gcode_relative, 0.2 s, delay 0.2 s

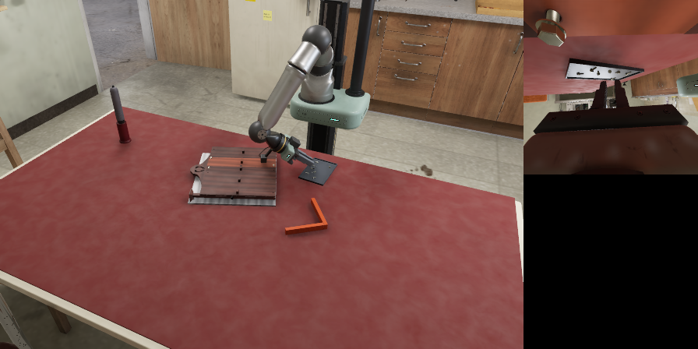R 497 116 801, -39 72 -58, -88 -47 1, 14. Base. Camera 1688 443 1616, -75 -32 -58, -40 92 0

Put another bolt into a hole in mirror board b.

G91 G1 X-0.3 Y-0.1 Z-1.5 A0.2 B0.1 C0.1 S13.7
